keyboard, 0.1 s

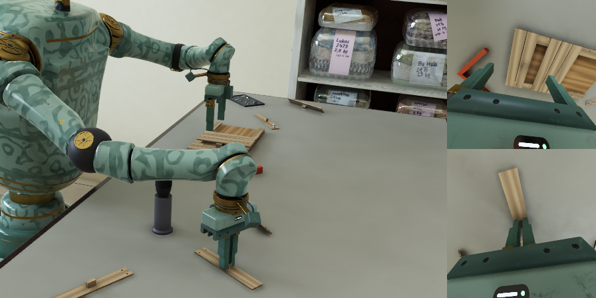R 44 626 1047, 0 100 -1, -74 0 -67, 7. L 8 537 1707, 0 100 0, 27 0 96, 110. Base. Camera 643, 2 34 94, 100 -6 0

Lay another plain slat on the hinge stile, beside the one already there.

R> r1 x7
